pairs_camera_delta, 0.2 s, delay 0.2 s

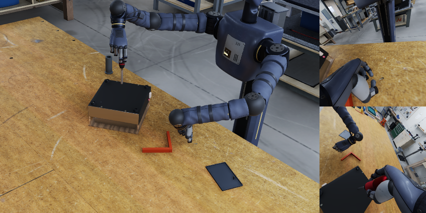R -170 -215 1823, -8 78 62, 14 63 -77, 22, tips 15 29 124, 23 66 125, 6 66 124, -10 43 56, -22 42 51. L 142 151 1845, 22 83 51, -12 54 -83, 3, tips 18 -34 106, 18 -60 108, 6 -44 74, -10 -40 66, -21 -39 59. Base. Camera 1152, 6 -83 -55

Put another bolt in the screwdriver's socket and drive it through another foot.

R: position x=+0 y=-1 z=-1 grip=-15 thumb thumb_x=+2 thumb_y=+18 thumb_z=-5 index index_x=-1 index_y=-8 index_z=-2 middle middle_x=+0 middle_y=-8 middle_z=-4 ring ring_x=+0 ring_y=+0 ring_z=+0 little little_x=+0 little_y=+0 little_z=+0 | L: position x=+15 y=+18 z=+8 rotation rx=-0.2 ry=+2.2 rz=+1.5 thumb thumb_x=+0 thumb_y=+0 thumb_z=+0 index index_x=+0 index_y=+0 index_z=+0 middle middle_x=+0 middle_y=+1 middle_z=+0 ring ring_x=+0 ring_y=+0 ring_z=+0 little little_x=+0 little_y=+0 little_z=+0 | base forward=+0 left=+0 turn_left=+0.0
